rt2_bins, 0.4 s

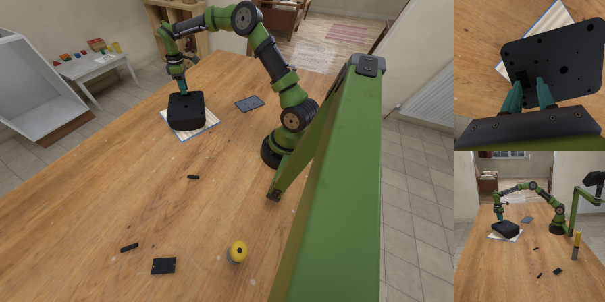R 525 -45 120, -6 1 -100, -55 83 4, 31. Camera 16 436 537, 29 -51 -81, -87 -49 0

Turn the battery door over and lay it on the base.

0 89 186 145 130 158 91 142
